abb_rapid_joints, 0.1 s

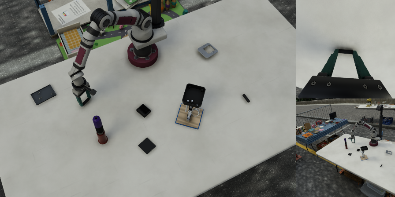R joints 71 46 98 -11 41 73, 140 -400 22, 0 0 -100, 44 -90 0, 48. Camera 1059 -482 1519, -45 22 -87, 45 90 -1
MoveAbsJ [70.5,46.3,98.2,-10.9,41.5,73.0], vmax, fine, tool0;
g_MoveTo 47.6;

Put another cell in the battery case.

MoveAbsJ [70.1,44.7,98.9,-11.2,42.6,72.2], vmax, fine, tool0;
g_MoveTo 37.7;
